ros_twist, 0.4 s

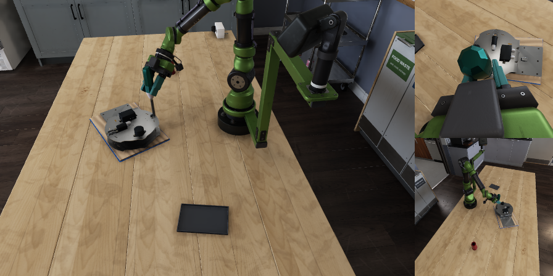R 344 -4 183, 49 49 -72, 71 -71 -1, 38. Camera 250 957 765, -9 -75 -65, -99 13 0

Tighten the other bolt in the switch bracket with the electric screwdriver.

twist: {linear: {x: -0.002, y: 0.000, z: -0.006}, angular: {x: 0.00, y: 0.00, z: 0.00}}
gripper: {position: 0.028}
